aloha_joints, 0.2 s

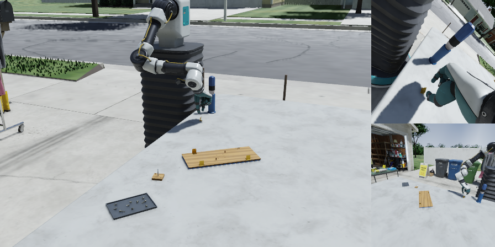R joints -10 44 102 79 -80 -79, 302 -337 61, 0 0 -100, 12 99 0, 14, tips 16 27 123, 16 69 124, 6 44 71, -10 41 63, -21 39 57. Torso joints 430. Base. Camera 1000 -2071 692, -39 85 -35, 91 41 -1
[-0.181, 0.776, 1.785, 1.386, -1.391, -1.371, 0.15, 0.016, 0.027, 0.123, 0.016, 0.069, 0.124, 0.006, 0.044, 0.071, -0.010, 0.041, 0.063, -0.021, 0.039, 0.057, 0.430, 0.000, 0.000, 0.000]

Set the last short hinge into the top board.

[-0.261, 0.821, 1.833, 1.390, -1.225, -1.229, 0.08, 0.016, 0.032, 0.123, 0.016, 0.063, 0.124, 0.006, 0.044, 0.068, -0.010, 0.041, 0.061, -0.020, 0.040, 0.054, 0.430, 0.000, 0.000, 0.000]
